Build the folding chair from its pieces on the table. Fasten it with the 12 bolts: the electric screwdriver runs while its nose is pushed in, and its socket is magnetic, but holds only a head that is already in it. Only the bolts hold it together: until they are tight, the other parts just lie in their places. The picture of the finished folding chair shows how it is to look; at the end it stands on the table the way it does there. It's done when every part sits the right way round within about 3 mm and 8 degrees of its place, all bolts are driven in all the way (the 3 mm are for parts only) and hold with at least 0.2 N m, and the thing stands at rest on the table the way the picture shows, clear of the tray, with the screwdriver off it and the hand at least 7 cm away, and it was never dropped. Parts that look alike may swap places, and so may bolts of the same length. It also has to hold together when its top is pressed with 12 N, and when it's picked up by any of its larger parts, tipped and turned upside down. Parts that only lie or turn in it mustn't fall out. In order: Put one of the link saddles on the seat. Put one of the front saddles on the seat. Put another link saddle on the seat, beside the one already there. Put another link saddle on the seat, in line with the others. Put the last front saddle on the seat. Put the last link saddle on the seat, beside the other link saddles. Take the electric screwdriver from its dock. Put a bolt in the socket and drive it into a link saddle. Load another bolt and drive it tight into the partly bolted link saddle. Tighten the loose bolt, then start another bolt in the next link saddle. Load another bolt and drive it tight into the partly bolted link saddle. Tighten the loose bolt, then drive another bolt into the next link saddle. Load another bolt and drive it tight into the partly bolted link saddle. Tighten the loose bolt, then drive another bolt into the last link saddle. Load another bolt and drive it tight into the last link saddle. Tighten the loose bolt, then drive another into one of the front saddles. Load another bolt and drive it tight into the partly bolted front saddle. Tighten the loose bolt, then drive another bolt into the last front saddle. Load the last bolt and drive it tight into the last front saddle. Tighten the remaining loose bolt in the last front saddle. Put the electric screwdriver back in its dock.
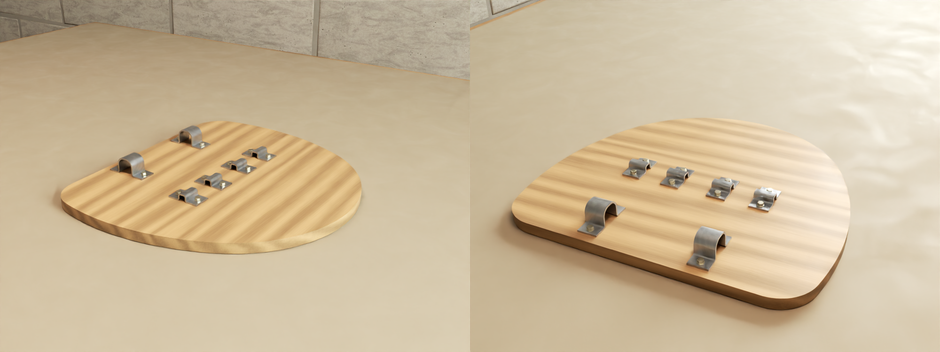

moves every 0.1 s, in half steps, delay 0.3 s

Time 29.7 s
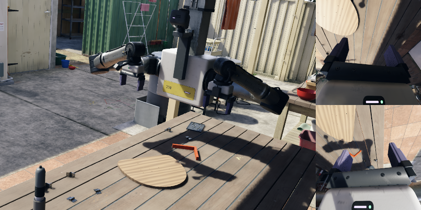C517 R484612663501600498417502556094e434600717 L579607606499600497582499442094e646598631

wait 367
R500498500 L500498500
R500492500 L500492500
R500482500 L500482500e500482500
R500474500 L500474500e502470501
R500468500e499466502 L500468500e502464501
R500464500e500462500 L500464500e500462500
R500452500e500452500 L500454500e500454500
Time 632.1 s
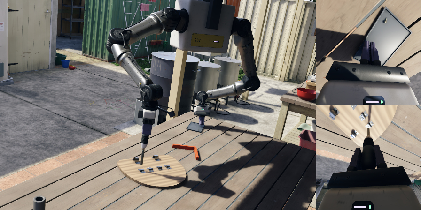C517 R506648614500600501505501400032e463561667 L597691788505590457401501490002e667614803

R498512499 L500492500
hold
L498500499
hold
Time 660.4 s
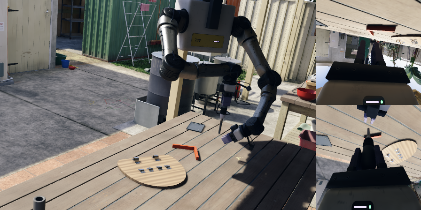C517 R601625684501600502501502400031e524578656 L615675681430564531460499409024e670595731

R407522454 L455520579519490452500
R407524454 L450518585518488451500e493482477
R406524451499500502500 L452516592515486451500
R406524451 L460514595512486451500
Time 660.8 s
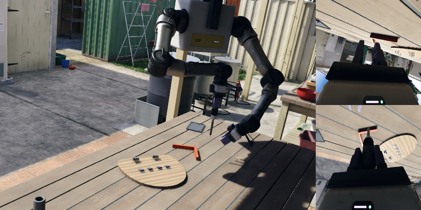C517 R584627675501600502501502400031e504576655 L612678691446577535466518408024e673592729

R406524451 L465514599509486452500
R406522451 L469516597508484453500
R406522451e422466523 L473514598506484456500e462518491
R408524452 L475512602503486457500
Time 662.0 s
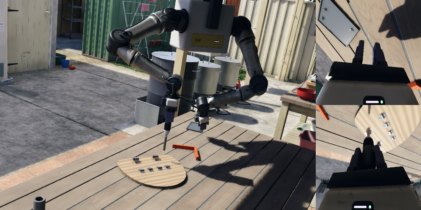C517 R527643647500600501501501400031e459560670 L594683757520590538527533409024e653608735

L491506604492492468500
L494510604490492470500
L497514596491494473500
L497514583493494477500
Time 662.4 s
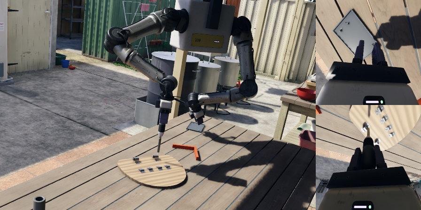C517 R524644645500600501501501400031e458559671 L592683780540585535540518410024e644617748

L497512560493496482500
L498508539496498489500
L500506520498498496500
L501502508500498497500
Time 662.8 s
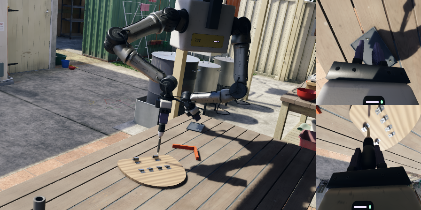C517 R524644645500600501501501400031e458559671 L591685799554578532547504412024e635622761

hold
L498500499
hold
hold
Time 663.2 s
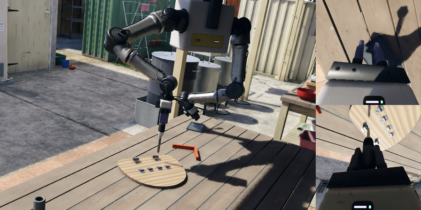C517 R524644645500600501501501400031e458559671 L591686803557576531548501412024e634623764

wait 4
L500500500500500500494
L500502500
L500506500
L500508500
L500508500500500500494e495500494
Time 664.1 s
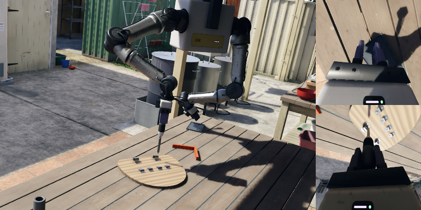C517 R524644645500600501501501400031e458559671 L591686803557576532548501412024e634623764

L500510500
L498510499
L497510500
L498512499
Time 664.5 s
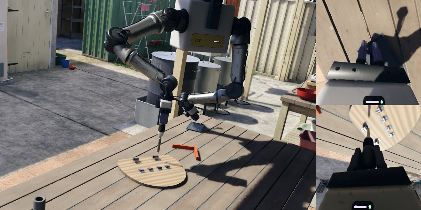C517 R524644645500600501501501400031e458560671 L591688803557576532548501412012e633623763

L500512500e500502510
L500510500499500502503
L500508500e504502518
L500506497500500500500
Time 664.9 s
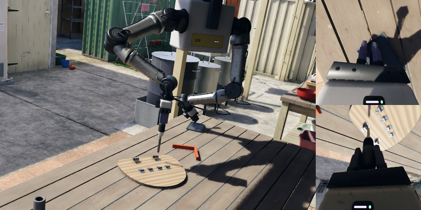C517 R524644645500600501501501400031e458560671 L591690803557576532548501412012e632623764

L500504500
L500504500500500500503
L500504500500500500503
L500502500500500500503
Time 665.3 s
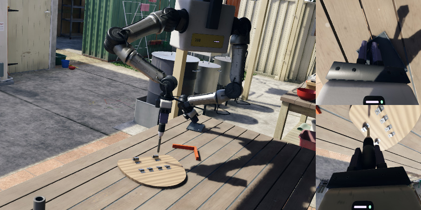C517 R524644645500600501501501400031e458559671 L591692803557576532548501412012e632624767

L498502499500500500496
L500502497
L501502498500500500497
hold
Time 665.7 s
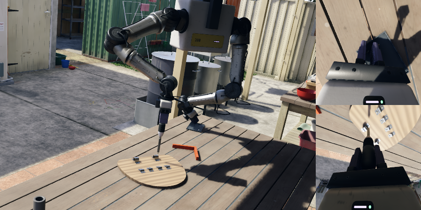C517 R524644645500600501501501400031e458559671 L591692803557576532548501412011e632624767

L500502500500500500497
hold
hold
L500502500500500500504
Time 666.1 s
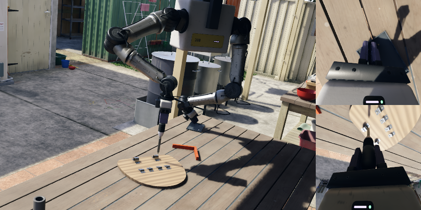C517 R524644645500600501501501400031e458559671 L591693803557576532548501412007e632624767

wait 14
L500500500
L500498500
L501494498
L500492497
L498492496
L498492493
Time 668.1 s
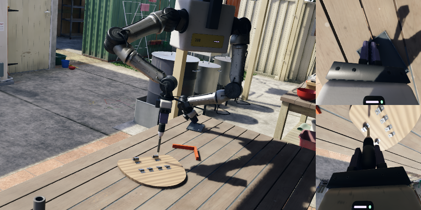C517 R524644645500600501501501400031e458559671 L591692803557576532548501412006e632624767

L496494489
L496500489
L496506492
L498508496
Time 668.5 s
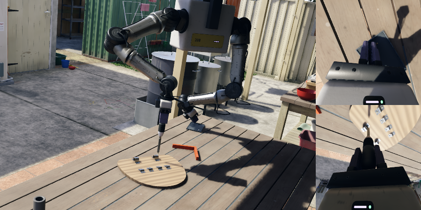C517 R524644645500600501501501400031e458559671 L590690802557576532548501412006e633624766

L500508497
L498508499
L498506499499500502514
L500502500499500502505
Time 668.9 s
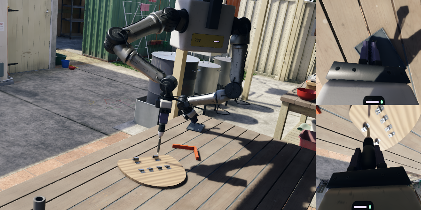C517 R524644645500600501501501400031e458559671 L590692801557576532548501412006e632624765

L500500500500500500500
hold
hold
hold
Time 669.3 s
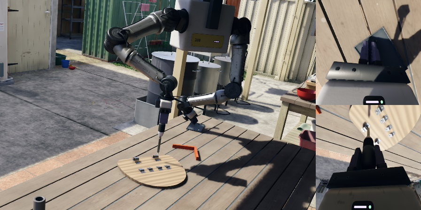C517 R524644645500600501501501400031e458559671 L590693801557576532548501412006e632624766

hold
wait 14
L500496500
L501488498
L503484500
